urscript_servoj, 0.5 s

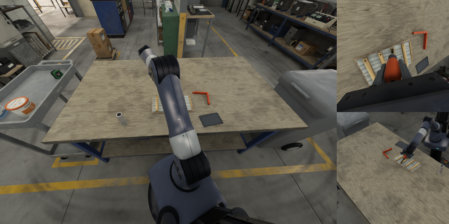R joints 4 56 43 -25 92 17, 627 -130 174, -20 -41 -89, -28 -85 45, 34. Torso joints 430. Base. Camera 10 122 688, 55 -25 -80, -42 -91 0
servoj([0.0627, 0.9707, 0.7544, -0.4376, 1.6010, 0.2950])
rq_move(176)
set_torso([0.430])
set_base([0.000, 0.000, 0.0000])

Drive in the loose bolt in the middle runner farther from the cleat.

servoj([0.1466, 0.8939, 0.7455, -0.2071, 1.5798, 0.1861])
rq_move(199)
set_base([0.000, 0.000, 0.0002])
